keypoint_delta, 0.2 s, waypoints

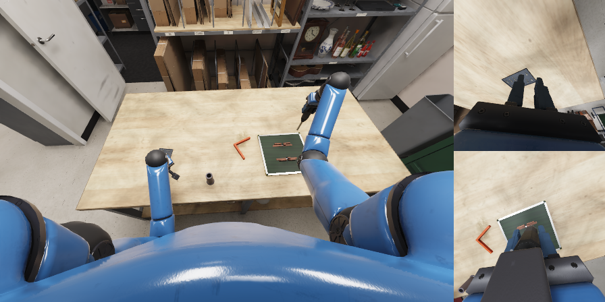R 424 563 588, 4 94 34, 99 0 -11, 37. L -323 724 328, -24 94 24, -73 -1 -68, 24. Base. Camera 883, 0 86 52, 100 0 0

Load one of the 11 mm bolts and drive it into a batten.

R500528500509500498489500501 L499528500500500500500500500 B500500500
